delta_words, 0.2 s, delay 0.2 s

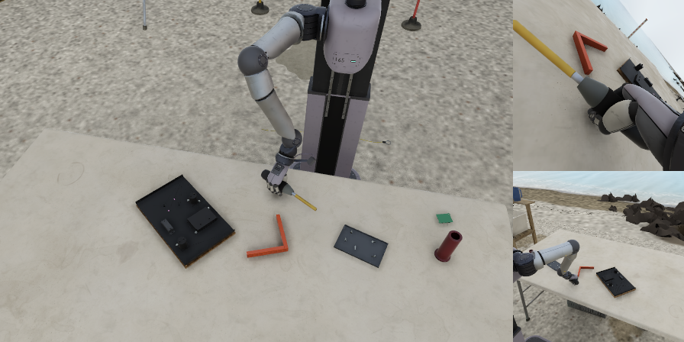R 66 1110 858, 9 99 -8, -67 0 -74, 0, tips 13 36 100, 18 40 104, 4 33 102, -11 38 103. Base. Camera 1125, -1 76 65, 100 1 0

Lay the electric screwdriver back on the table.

R right 1 down 2t503520491i497476486m501497498r500500500 B500500500
